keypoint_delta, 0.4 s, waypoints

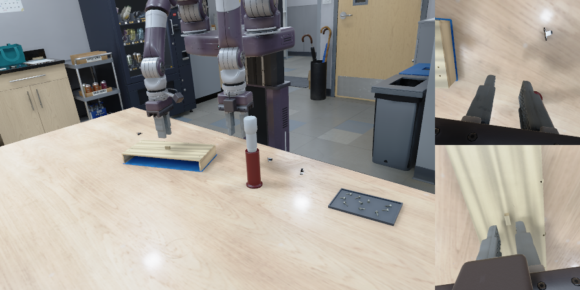R -223 383 1067, 0 100 1, 37 -1 93, 24. L 28 361 952, 1 100 2, 87 0 -49, 34. Base. Camera 487, -4 39 92, 99 10 0

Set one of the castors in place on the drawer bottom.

R500497500500499501500499501 L599529526506499517493500475 B500500500
